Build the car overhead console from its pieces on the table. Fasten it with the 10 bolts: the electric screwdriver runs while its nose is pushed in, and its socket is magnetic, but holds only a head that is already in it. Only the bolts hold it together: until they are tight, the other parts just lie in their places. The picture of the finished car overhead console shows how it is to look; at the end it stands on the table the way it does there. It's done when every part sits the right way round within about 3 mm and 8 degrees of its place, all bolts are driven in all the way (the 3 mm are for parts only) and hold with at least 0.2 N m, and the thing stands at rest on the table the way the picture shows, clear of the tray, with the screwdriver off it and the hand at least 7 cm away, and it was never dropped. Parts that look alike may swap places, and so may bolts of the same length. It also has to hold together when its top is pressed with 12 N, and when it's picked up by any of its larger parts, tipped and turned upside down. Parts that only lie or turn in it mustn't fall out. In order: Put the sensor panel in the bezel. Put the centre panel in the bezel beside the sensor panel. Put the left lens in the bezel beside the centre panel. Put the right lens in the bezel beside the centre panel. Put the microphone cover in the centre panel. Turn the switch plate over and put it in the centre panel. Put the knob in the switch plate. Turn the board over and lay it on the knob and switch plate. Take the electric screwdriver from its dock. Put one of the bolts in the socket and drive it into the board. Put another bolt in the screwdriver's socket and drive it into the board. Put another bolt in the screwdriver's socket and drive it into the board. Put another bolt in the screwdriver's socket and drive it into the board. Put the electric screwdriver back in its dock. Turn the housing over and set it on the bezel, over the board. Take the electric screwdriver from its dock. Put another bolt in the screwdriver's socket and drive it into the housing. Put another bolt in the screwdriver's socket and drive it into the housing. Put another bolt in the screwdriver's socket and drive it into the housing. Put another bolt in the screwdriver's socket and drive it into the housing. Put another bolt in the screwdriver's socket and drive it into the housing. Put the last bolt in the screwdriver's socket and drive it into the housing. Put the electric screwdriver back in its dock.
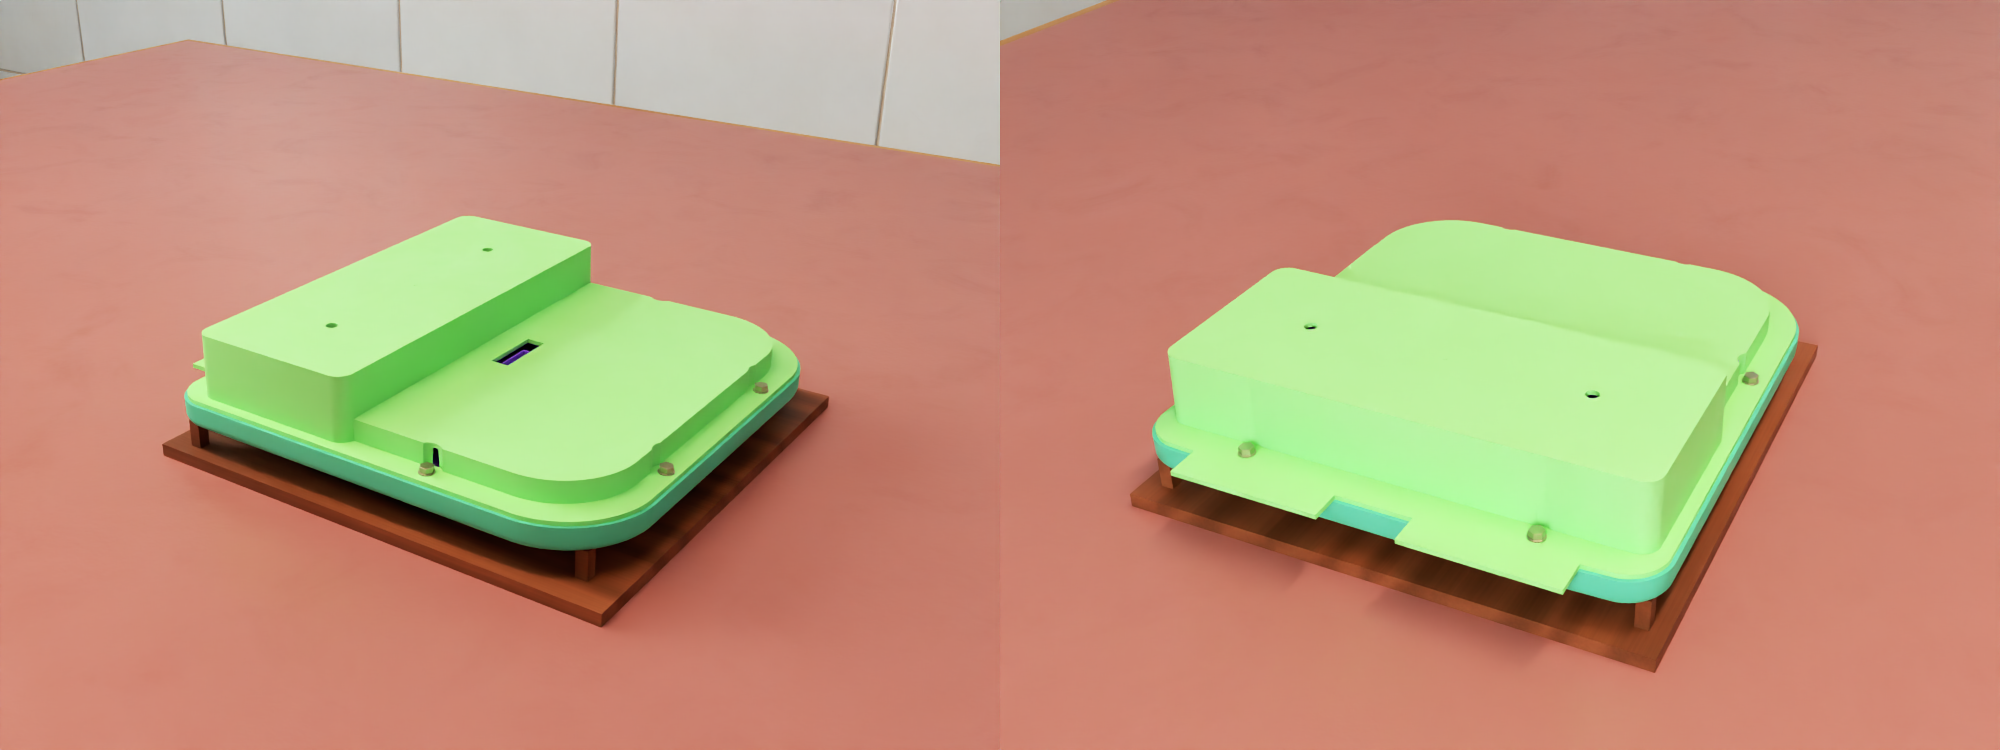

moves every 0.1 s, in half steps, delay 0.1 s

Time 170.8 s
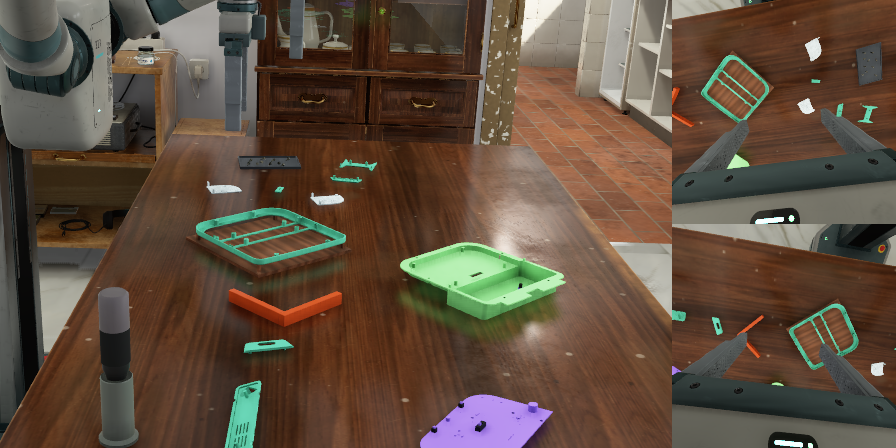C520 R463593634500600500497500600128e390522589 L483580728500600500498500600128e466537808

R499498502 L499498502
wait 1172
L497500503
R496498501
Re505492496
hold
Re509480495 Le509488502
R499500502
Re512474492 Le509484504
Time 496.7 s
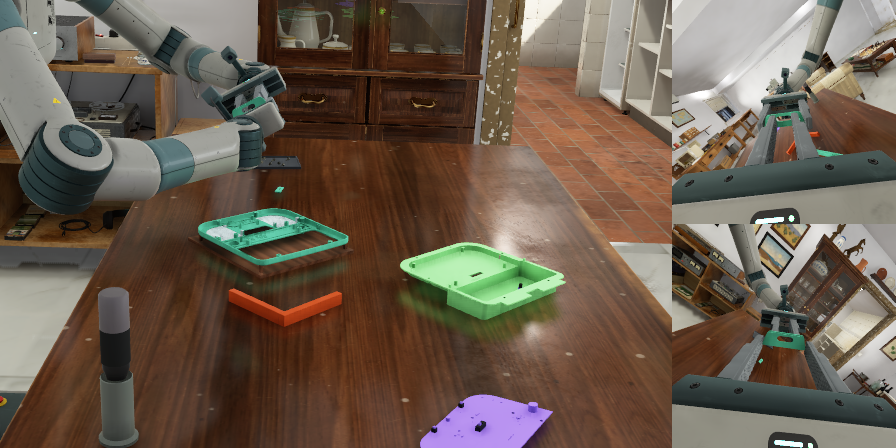C520 R464603690499504600586450503074e413592555 L463600689504500400413549496026e404596820

R498498501500500500512
hold
hold
R498498499
R499498490
R502496477
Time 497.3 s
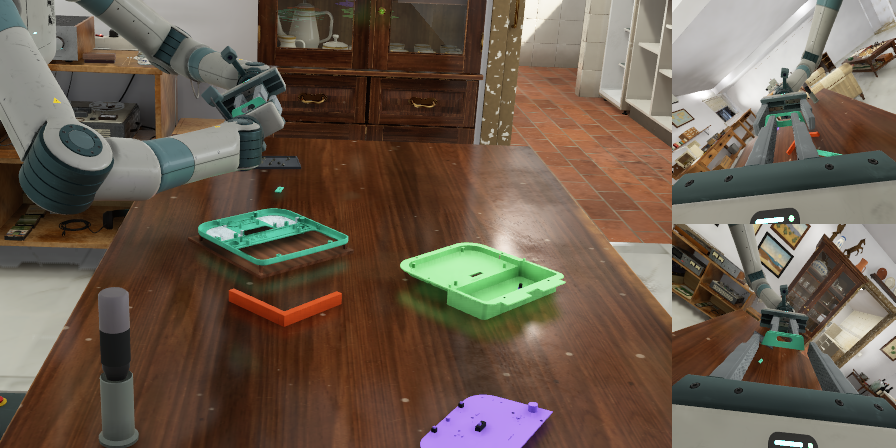C520 R464603690499504600587450503086e413591555 L463600689504500400413549496026e404596820

R501496460
R500494448
R496494447
R494494456
R494496471
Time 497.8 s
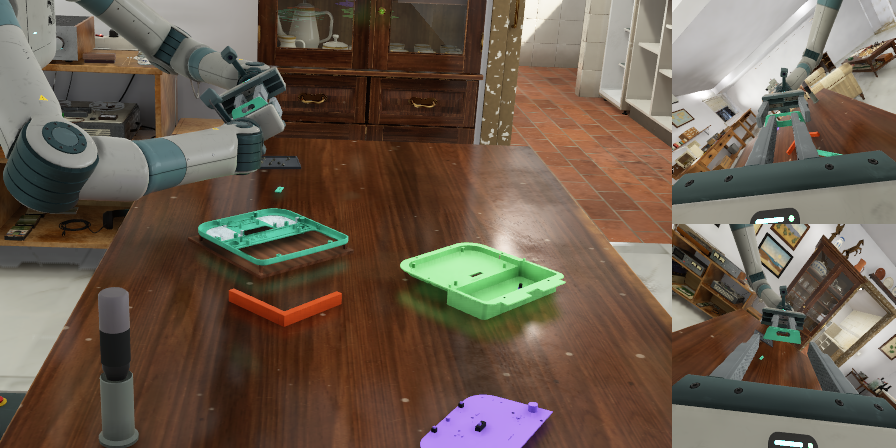C520 R465602681499504600587450503086e410590551 L463600689504500400413549496026e404596820

hold
hold
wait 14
R499498498 L498498501499500498500
R500498484 L498504499506504492500
R499496461 L497512497514508482500
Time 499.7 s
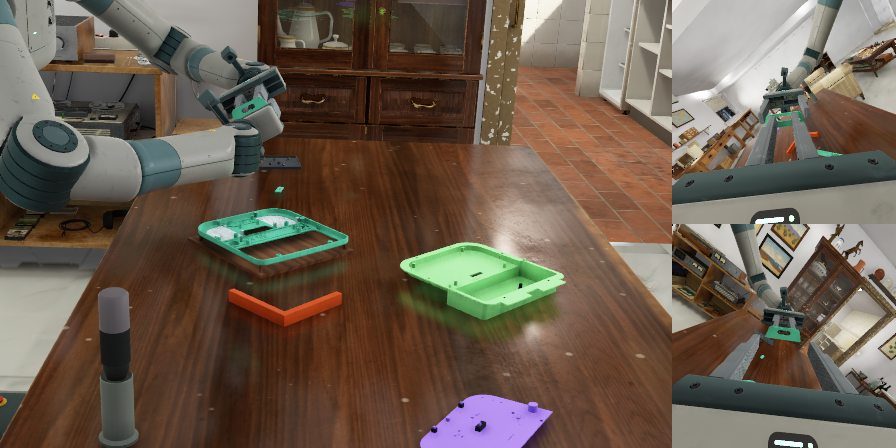C520 R464602678499504600587450503086e407589549 L463600689504500400413549496026e404596820

R496496426496502501500 L496528495528514465500e548452501
R490496399491502507500 L498544492542520451500
R487502385472508518500 L500556492553526437500
R483510386451514532500 L502566491559530429500
R481516395435518541500 L504566493559530429500
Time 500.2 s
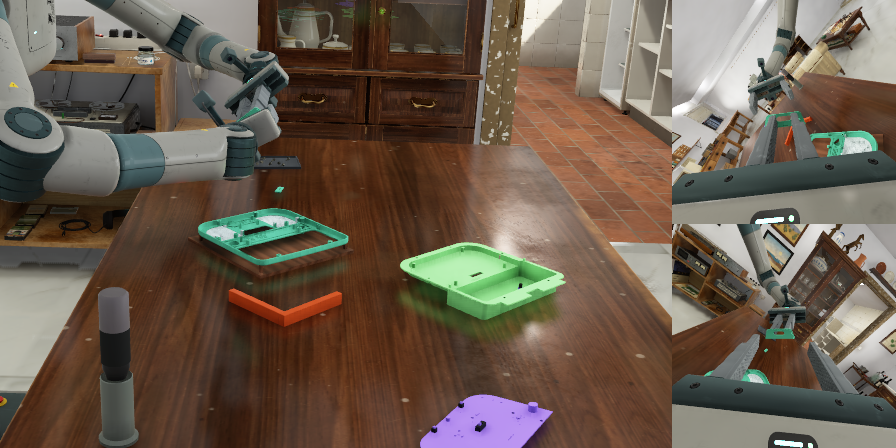C520 R464602663501509600588453504086e401582540 L463607687496520402429568517025e413586820

R479520402428520547500 L505562496558530432500
R480520406426522548500 L506556498555530437500
R479518404426528546500 L508556500554534441500
R480514400423532542500 L508556500553540446500
R479510396420538539500 L508558500554548449500
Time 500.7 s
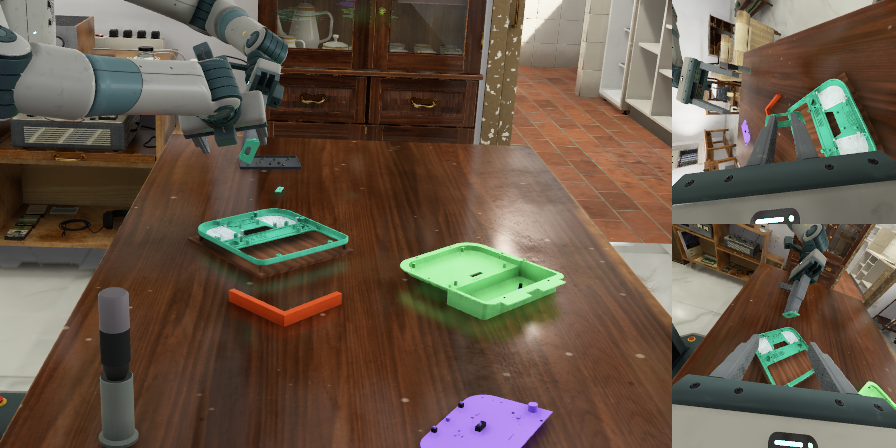C520 R460606643503556583599486506086e397554529 L464620686495560420473577558025e428571815

R479510389417546536500e524440504 L506558500556558455500e583446410
R480508383413554531500 L504560501559566459500
R477508382412556527500 L504560501565576463500
R477504388415554522500 L504560501567580465500
R479500408428544518500 L507558502566580467500
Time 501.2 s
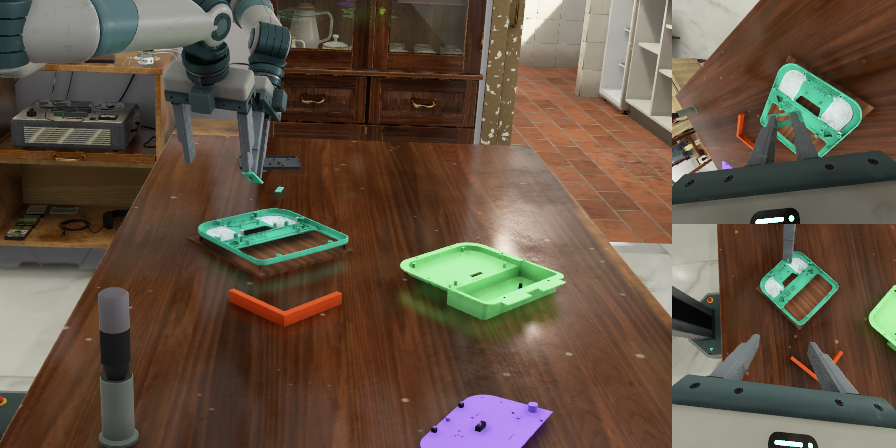C520 R456608620504593536597505475086e400541529 L465633685492588453526548584025e445560797

R483496432446534513500 L510556506562576470500
R487494462 L508554506551562475500
R492496486485508504500 L506552507538546481500
R493496498 L502550506523526487500
L499544504
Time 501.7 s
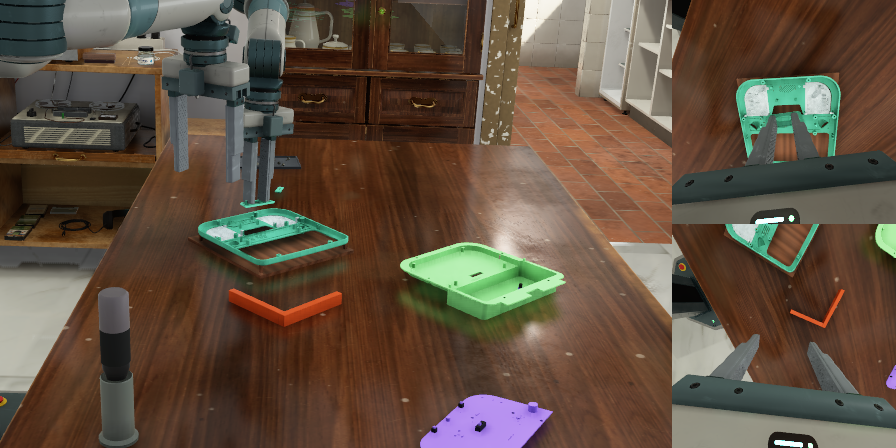C520 R454608606501600501588500452086e409539533 L467645685498600495572505570026e457553770

L497532503503504497500
L498520501
hold
L496504501
L498502501500500500500
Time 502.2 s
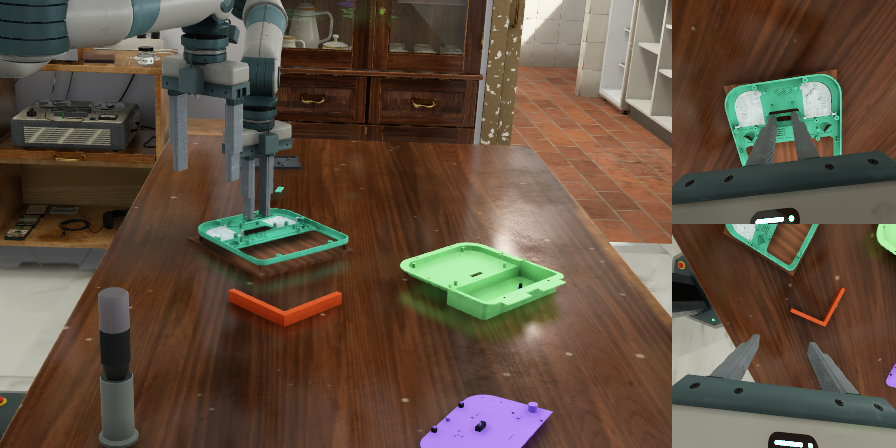C520 R453608606500600500588500452086e409539533 L467652686500600500575500566026e457556765

L499500502
R499498502
hold
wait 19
L500504500498500499500
L501514498493500498500
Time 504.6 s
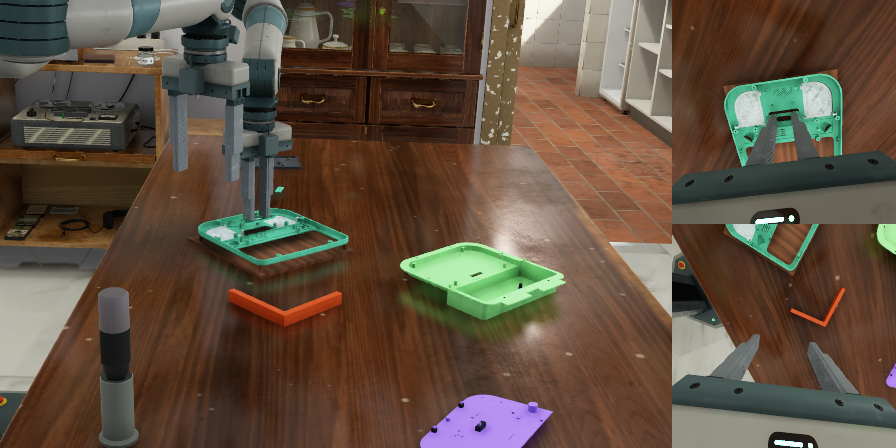C520 R453608606500600500588500452086e409539533 L467652686500600500575500566026e457556765

L501520498493500496500
L504520499
L502516499
L501514502498498499500
L498512501
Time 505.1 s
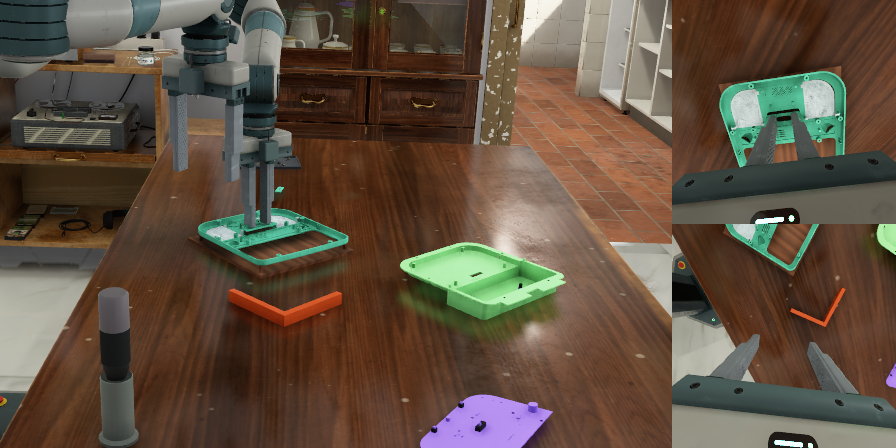C520 R453608606500600500588500452086e409539533 L468656685502600497575500566026e456559767

L496508501
L496506501500500500500
hold
L495502504
hold
L493502504
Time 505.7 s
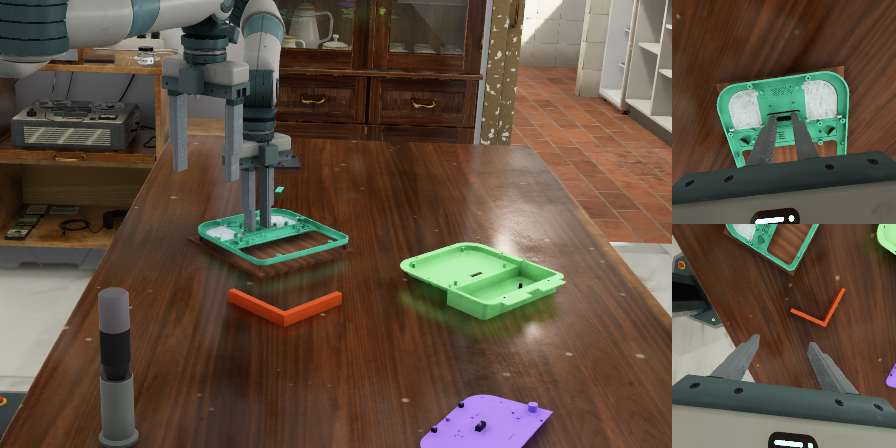C520 R453608606500600500588500452086e409539533 L468658685502600496575501566026e456560767

L495502504
hold
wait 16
L497502505
L498502507
L496502507
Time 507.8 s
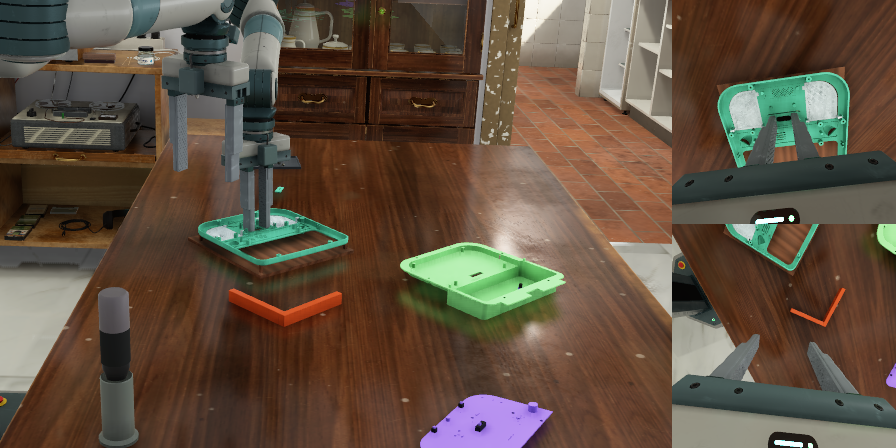C520 R453608606500600500588500452086e409539533 L468658685502600496575501566026e456560767

hold
L495502505501500502500
L495502505503500503500
L497502505505500505500
hold
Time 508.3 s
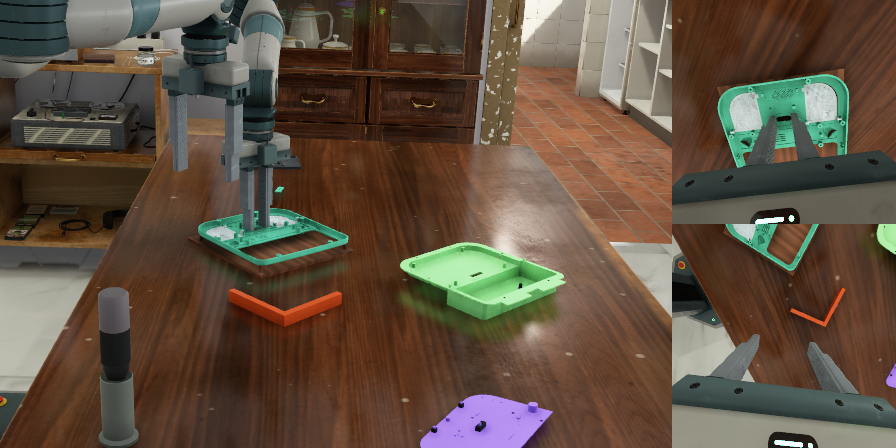C520 R453608606500600500588500452086e409539533 L467658686502600497575501566026e456560767

L497502503503500503500
hold
hold
hold
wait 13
L499500502500500500492
